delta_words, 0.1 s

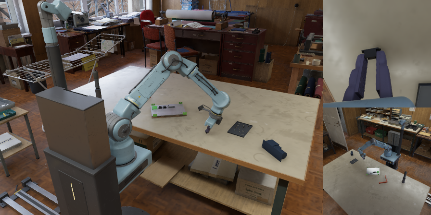R 247 743 1233, -26 96 13, 48 1 88, 15. Base. Camera 1543, -1 44 90, 100 2 0

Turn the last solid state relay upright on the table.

R right 5 away 2 tipnear 4 cw 3 tipright 7 close 7
